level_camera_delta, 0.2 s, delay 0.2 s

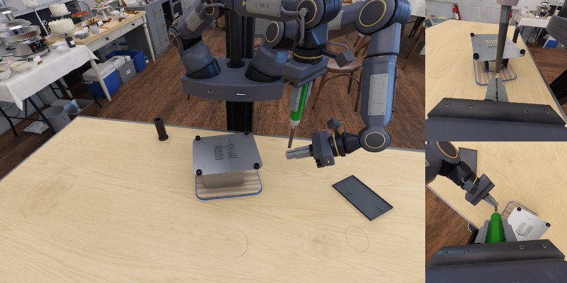R 201 331 504, 0 100 -1, -80 0 -60, 27. L 207 523 503, -87 44 23, 25 0 97, 2. Camera 657, -6 66 75, 100 8 0

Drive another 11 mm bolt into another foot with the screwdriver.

R494519502500500500473 L500500500500500500498
